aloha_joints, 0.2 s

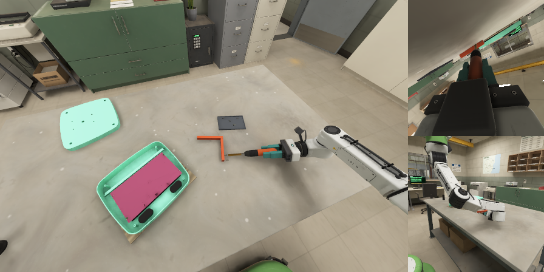R joints 100 54 -103 83 132 -72 102, 687 -185 811, 37 89 -28, -82 45 35, 30. Torso joints 461. Base. Head -20 56. Camera 509 171 1370, 52 -19 -83, -34 -94 0
[1.740, 0.943, -1.791, 1.451, 2.298, -1.265, 1.772, 0.32, 0.461, 0.000, 0.000, 0.000, -0.347, 0.979]

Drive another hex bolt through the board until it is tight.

[1.738, 0.941, -1.794, 1.457, 2.295, -1.259, 1.776, 0.00, 0.461, 0.000, 0.000, 0.000, -0.346, 0.979]
